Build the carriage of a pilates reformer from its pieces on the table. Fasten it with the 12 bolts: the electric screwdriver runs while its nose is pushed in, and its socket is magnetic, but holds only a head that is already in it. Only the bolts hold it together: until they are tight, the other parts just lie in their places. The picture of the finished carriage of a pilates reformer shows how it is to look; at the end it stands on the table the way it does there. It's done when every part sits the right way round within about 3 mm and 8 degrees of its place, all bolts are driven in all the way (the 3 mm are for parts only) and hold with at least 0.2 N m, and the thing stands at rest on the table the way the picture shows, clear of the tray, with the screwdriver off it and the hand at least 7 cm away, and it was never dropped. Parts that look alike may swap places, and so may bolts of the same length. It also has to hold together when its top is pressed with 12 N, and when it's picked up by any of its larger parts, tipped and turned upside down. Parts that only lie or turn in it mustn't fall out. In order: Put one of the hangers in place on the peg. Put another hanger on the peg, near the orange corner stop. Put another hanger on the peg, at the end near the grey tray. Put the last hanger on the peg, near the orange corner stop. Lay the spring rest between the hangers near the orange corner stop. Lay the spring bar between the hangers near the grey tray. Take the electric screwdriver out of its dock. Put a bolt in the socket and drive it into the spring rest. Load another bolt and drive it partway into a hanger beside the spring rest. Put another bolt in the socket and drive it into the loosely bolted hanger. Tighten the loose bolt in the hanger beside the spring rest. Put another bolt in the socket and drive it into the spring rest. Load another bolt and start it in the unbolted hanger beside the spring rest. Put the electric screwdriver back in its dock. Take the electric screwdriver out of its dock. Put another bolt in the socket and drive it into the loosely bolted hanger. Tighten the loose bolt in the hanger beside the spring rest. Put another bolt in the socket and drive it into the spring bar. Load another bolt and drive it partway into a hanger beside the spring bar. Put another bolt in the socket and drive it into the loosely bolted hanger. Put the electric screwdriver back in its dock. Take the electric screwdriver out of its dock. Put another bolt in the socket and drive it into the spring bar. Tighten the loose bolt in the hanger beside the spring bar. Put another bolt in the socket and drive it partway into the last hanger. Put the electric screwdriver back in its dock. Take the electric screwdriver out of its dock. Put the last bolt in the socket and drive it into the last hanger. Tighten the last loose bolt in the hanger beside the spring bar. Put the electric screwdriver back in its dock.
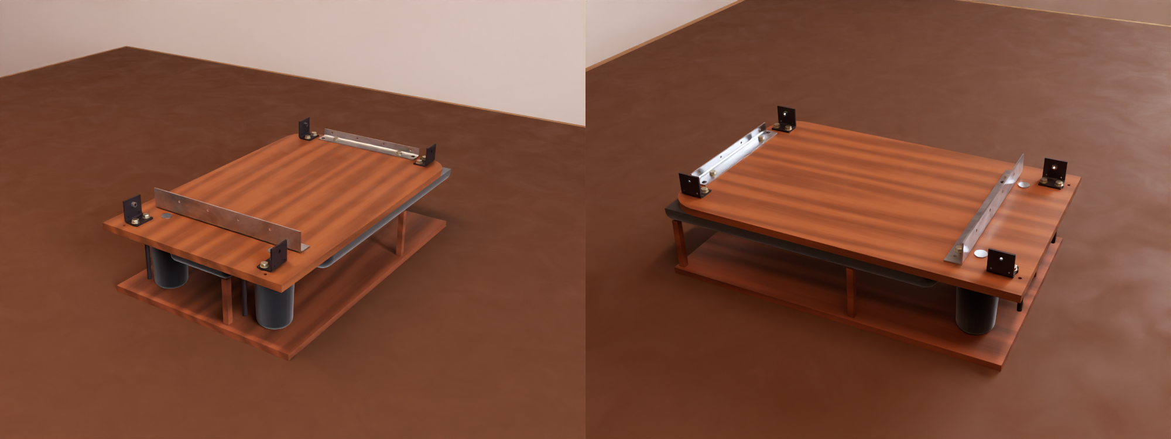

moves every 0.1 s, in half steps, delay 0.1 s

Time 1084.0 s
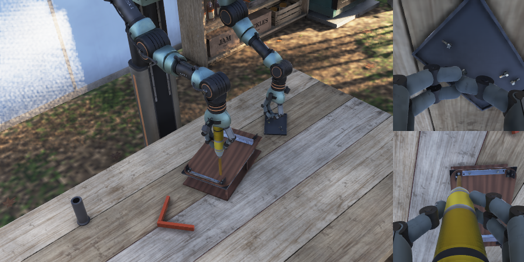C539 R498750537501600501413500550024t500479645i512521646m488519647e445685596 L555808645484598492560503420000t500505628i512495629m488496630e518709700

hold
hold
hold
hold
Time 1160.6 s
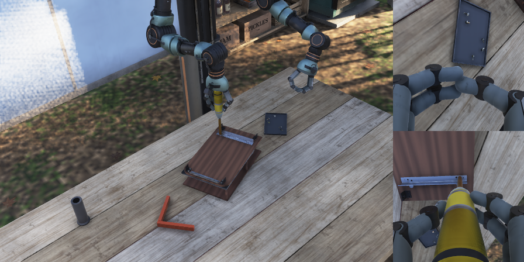C539 R500762605502600501413502549024t500480645i512521646m488520646e445710663 L584787661457583464410456507000t500505628i512497630m488496630e562712739

R496518500
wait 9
R496514500
R496508500
R496504500
R496500500
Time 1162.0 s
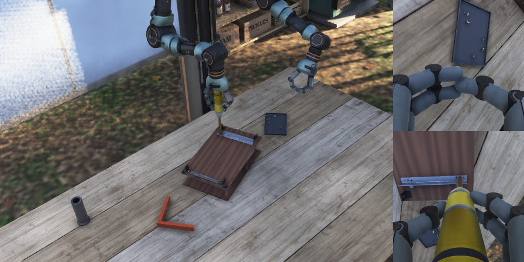C539 R500762605502600501413501549024t500480645i512521646m488519646e445710663 L584787661457583464410456507000t500505628i512497630m488496630e562712739

R497496503
R497496503
R497498501
R497500501499500502500
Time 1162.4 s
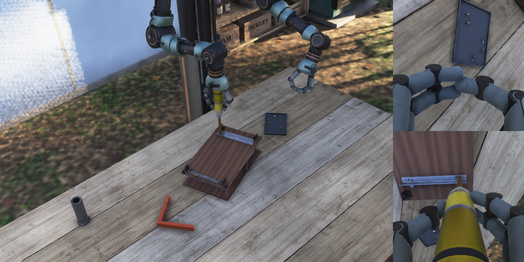C539 R499760605502600501413501549024t500480645i512521646m488519646e444710663 L584787661457583464410456507000t500505628i512497630m488496630e562712739

hold
hold
hold
hold
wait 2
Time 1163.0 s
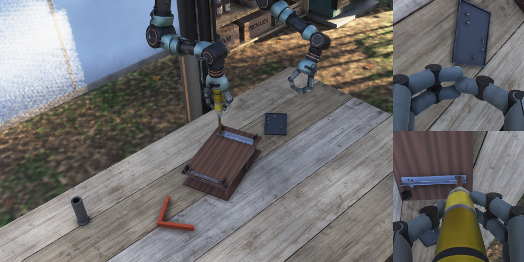C539 R499761605502600501413501549024t500479645i512521646m488519646e444710663 L584787661457583464410456507000t500505628i512497630m488496630e562712739

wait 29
R497498501 L501498503502498501500
R497492501 L508502506509490499500t500501500i500498500m500499500
R497486501 L519506512518478499500t500504501i500495501m500496501
R500480500i500480492 L529512519526464500500t500506501i500493501m500493501
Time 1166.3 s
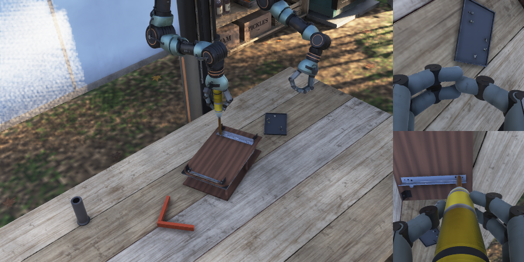C539 R499760605502600502413501549024t500479645i512521646m488519646e444710663 L586788661460585467410456496000t500507628i512495630m488495630e563712739

R499476502 L538520524535454499500t500505501
R498468504 L544522529536450496500
R499460502 L548522531535446493500
R500460500 L548520531534444492500t500501500
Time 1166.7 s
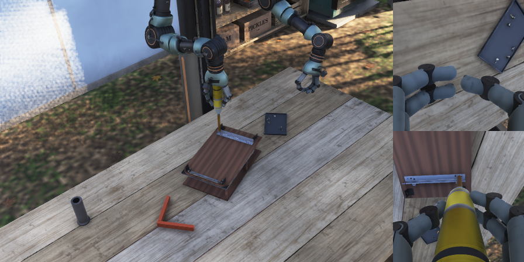C539 R499754605502600501413501549024t500479645i512521646m488519646e443710661 L596793667472593477419465453005t500511629i512490631m488489631e565711738

R501466503 L550518531532442490500
R499480502 L552516532529440488500
R498490504 L552516532528440485500
L550514531524442484500
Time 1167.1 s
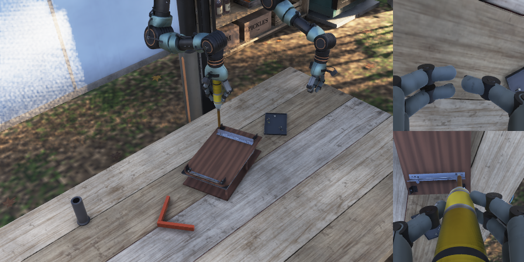C539 R499750605502600501413501549024t500479645i512521646m488519646e443709659 L606797673486598489443483420006t500512629i512489631m488489631e567711737

L547512528519446484500
L537512522514456486500
L524510514509470489500
L511506509
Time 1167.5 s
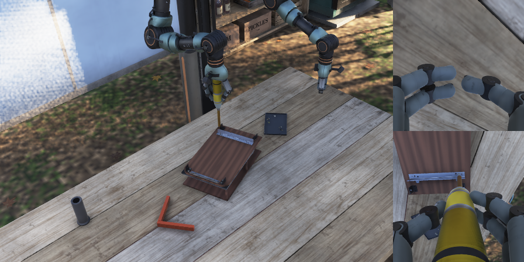C539 R499749605502600501413501549024t500479645i512521646m488519646e443709659 L616800678500600500476500403006t500512629i512489631m488489631e570710734

L502500505501496498500
R499496502
hold
hold
hold
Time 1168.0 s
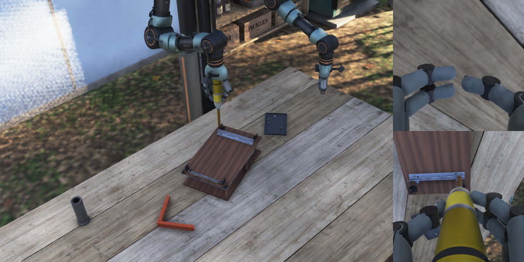C539 R499750605502600501413501549024t500479645i512521646m488519646e443709659 L617801679500600500478500402006t500512629i512489631m488489631e570710734

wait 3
B500497500
B500488500
B500476500
L494496498501500498500 B500464499
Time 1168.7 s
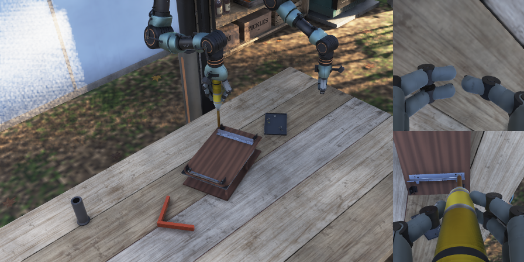C539 R498749604501600501413501549024t500479645i512521646m488519646e439710656 L615801677500600500478500402006t500512629i512489631m488489631e566710731

B499453499
B499446499
B500440499
B500436499
